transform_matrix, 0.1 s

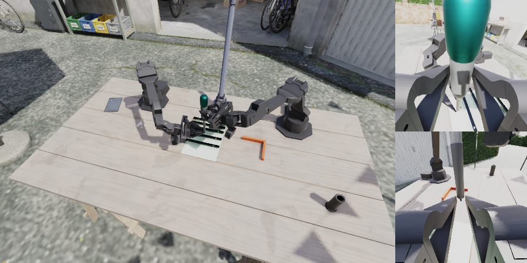R 418 -3 953, -28 92 -27, 96 29 0, 13. L 414 5 1086, -33 -91 -26, -94 34 0, 29. Camera 1066 196 1683, -64 -22 -73, -29 96 -3
right matrix: -0.079 0.957 -0.278 0.418 0.254 0.289 0.923 -0.003 0.964 0.002 -0.266 0.953; gripper: 0.013
left matrix: -0.087 -0.941 -0.327 0.414 -0.246 0.339 -0.908 0.005 0.965 0.001 -0.261 1.086; gripper: 0.029

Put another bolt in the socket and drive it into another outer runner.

right matrix: -0.079 0.957 -0.278 0.417 0.255 0.289 0.923 -0.003 0.964 0.002 -0.267 0.953
left matrix: -0.088 -0.941 -0.328 0.414 -0.247 0.340 -0.908 0.005 0.965 0.001 -0.262 1.086; gripper: 0.019
